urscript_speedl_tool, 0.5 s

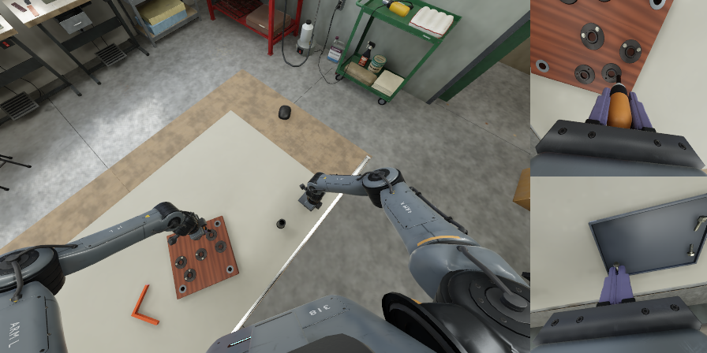R 267 1007 203, 15 98 -14, 70 0 72, 3. L -295 861 72, -1 100 0, -50 0 87, 31. Base. Camera 1025, 0 93 36, 100 0 0

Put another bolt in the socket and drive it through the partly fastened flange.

speedl(in_tool([0.000, 0.000, 0.000, 0.00, 0.00, 0.00]), a=5) # right
rq_move(255) # right
speedl(in_tool([0.000, -0.002, 0.016, 0.00, 0.00, 0.00]), a=5) # left
rq_move(254) # left
set_base([0.000, 0.000, 0.000])
